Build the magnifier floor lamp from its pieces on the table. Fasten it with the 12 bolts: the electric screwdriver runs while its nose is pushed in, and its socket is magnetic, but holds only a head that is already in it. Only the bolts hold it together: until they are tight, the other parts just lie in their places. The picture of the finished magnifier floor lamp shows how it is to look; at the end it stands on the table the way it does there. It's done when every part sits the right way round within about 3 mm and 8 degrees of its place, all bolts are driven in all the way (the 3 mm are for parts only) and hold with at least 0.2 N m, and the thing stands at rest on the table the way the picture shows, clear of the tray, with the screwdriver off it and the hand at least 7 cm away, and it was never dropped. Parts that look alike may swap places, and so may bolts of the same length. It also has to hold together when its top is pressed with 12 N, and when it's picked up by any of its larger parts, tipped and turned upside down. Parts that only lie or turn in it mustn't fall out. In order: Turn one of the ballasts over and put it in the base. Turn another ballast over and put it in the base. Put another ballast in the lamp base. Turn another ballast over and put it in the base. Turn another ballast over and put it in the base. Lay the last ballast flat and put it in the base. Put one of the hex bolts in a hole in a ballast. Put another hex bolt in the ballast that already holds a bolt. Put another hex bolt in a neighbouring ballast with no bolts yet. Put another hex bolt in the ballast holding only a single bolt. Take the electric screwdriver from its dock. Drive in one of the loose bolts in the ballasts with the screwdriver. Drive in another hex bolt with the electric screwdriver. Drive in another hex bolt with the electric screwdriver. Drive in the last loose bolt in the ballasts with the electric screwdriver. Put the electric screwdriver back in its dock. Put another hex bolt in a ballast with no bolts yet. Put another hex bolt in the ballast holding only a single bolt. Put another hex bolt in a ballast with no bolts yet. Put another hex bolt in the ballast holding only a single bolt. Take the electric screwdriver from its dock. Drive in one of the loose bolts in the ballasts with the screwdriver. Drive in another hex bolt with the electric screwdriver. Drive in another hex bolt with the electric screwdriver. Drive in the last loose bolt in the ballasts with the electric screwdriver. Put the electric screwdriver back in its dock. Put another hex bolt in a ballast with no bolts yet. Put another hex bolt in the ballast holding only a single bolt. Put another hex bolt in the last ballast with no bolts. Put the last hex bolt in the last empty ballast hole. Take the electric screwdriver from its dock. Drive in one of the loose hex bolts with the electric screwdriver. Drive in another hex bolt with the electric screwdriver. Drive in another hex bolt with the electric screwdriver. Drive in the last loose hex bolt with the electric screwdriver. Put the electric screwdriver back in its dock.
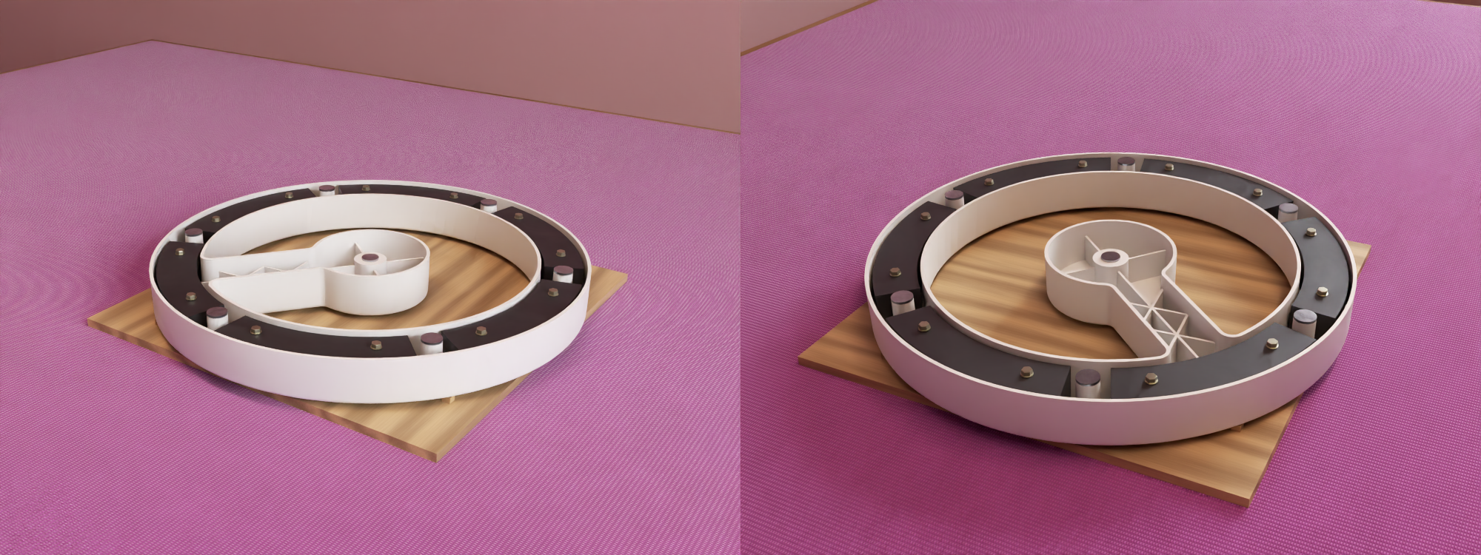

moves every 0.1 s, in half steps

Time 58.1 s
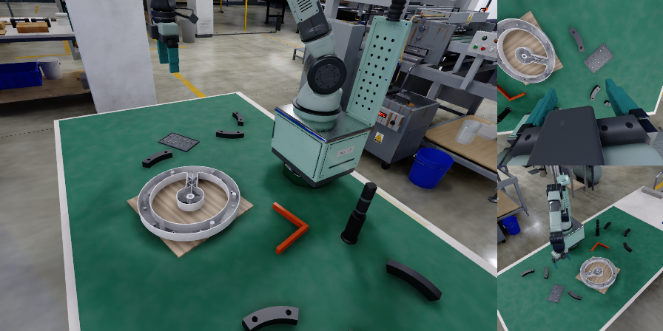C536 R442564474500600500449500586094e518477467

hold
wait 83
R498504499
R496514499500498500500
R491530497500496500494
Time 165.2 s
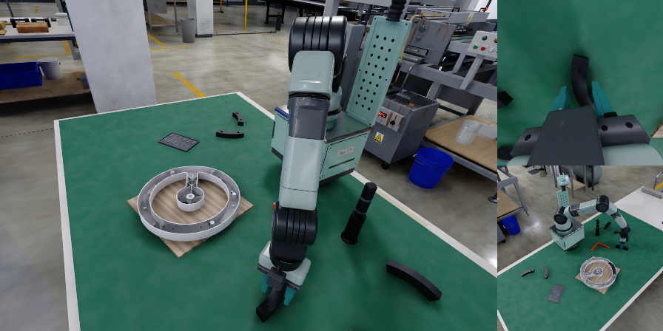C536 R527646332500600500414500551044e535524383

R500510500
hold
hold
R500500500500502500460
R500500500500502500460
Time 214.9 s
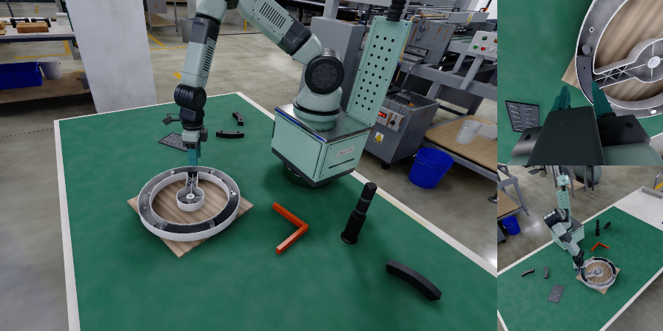C536 R464635446501600500490500401042e490505476

R512490532500538500500
R512490532500538500500
R510492531500536500497
R513492530500536500500
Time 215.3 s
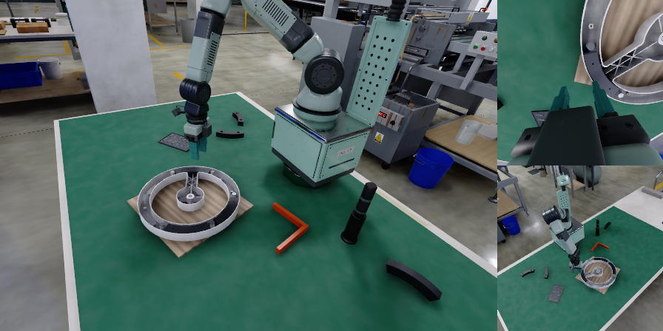C536 R467633452501600499463500407046e493501478

R512492532500538500500
R510492531500538500500
R512494532500538500500
R512494532500538500500
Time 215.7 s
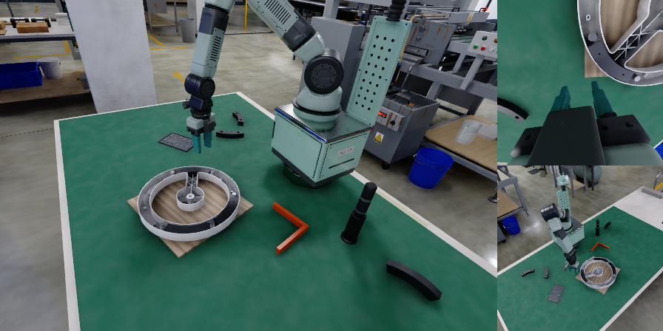C536 R469631459500600499439499421043e496498479

R512494532501536498500
R510494531500536500500
R511496529500536500504
R513496530500538500500
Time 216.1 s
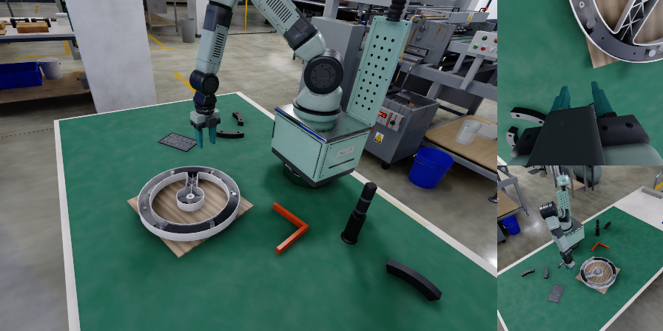C536 R472630466500600499420499441046e498496481

R512496532500538500500
R512496532500536500500
R513496530501536498500
R513498530501536498500
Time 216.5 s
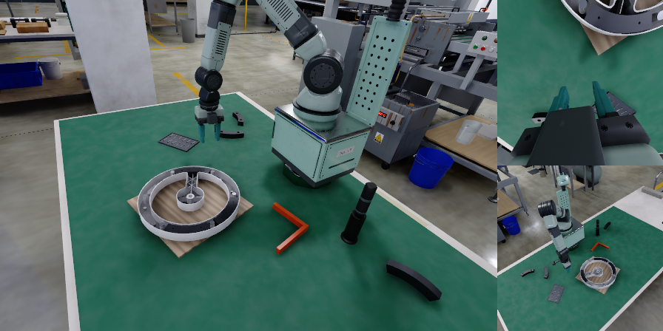C536 R474629472500600499406500465047e500494483

R512498532502538501500
R512498532502538501503
R510498531500536500500
R512498532500538500497
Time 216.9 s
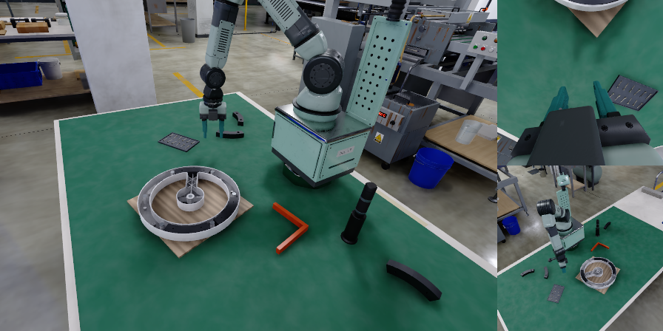C536 R477629479500600499400500492050e502493485

R513498530500536500500
R512500532500536500500
R512500532500538500500
R513500530500538500500
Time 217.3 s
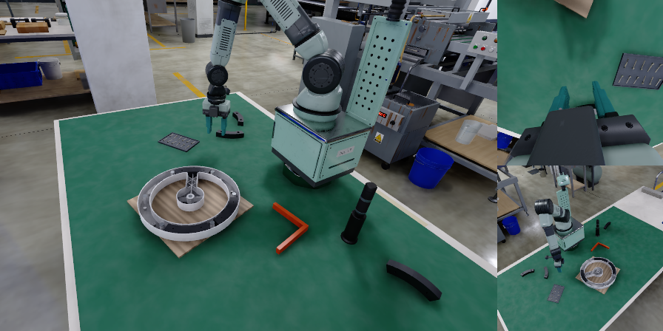C536 R479629486500600499402500520046e504492487

R513500530500536500500
R512502532500536500500
R510502531500536500500
R510502531500536500505
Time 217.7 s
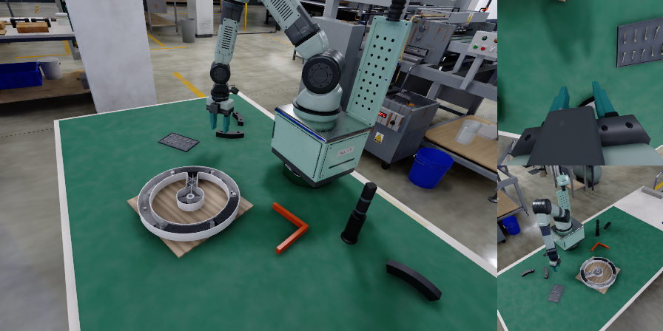C536 R482629493499600499411500546046e505492491

R512504532501538498500
R512504532501538498500
R511504529500536500500
R512504532500536500497
